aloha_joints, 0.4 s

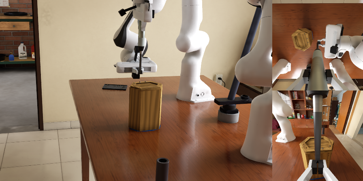R joints -52 7 60 152 92 77 24, 428 -118 228, 0 100 -9, 100 0 1, 2. L joints -61 -18 103 95 17 80 40, 429 -106 438, 1 0 -100, 0 -100 0, 31. Camera 859 1435 626, -25 -92 -29, -97 25 3
[-1.068, -0.316, 1.801, 1.664, 0.299, 1.403, 0.693, 0.39, -0.911, 0.124, 1.045, 2.654, 1.613, 1.336, 0.416, 0.03]

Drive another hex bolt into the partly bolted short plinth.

[-1.066, -0.314, 1.800, 1.665, 0.299, 1.401, 0.694, 0.27, -0.910, 0.122, 1.045, 2.654, 1.614, 1.337, 0.416, 0.12]
